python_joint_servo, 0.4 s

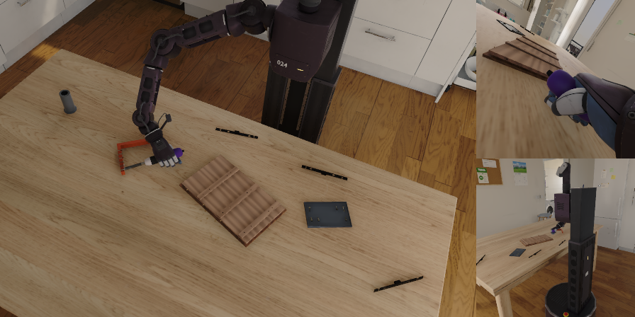R joints 50 61 -96 68 -9 44 75, 434 -270 1, -1 39 -92, 60 74 30, 0, tips 30 51 88, 16 29 65, 4 29 65, -7 23 60, -18 23 56. Torso joints 683. Base. Camera 1189 255 1208, -58 -22 -79, -42 90 6
arm.servo_j([0.874, 1.064, -1.671, 1.186, -0.160, 0.760, 1.308])
arm.gripper.move(0.000)
arm.move_thumb(0.030, 0.051, 0.088)
arm.move_index(0.016, 0.029, 0.065)
arm.move_middle(0.004, 0.029, 0.065)
arm.move_ring(-0.007, 0.023, 0.060)
arm.move_little(-0.018, 0.023, 0.056)
torso.move(0.683)
base.move(0.000, 0.000, 0.000)

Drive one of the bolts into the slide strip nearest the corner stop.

arm.servo_j([1.064, 1.060, -1.869, 1.242, -0.375, 0.708, 1.599])
arm.move_thumb(0.028, 0.062, 0.081)
arm.move_index(0.017, 0.038, 0.042)
arm.move_middle(0.005, 0.037, 0.042)
arm.move_ring(-0.009, 0.034, 0.040)
arm.move_little(-0.018, 0.035, 0.039)
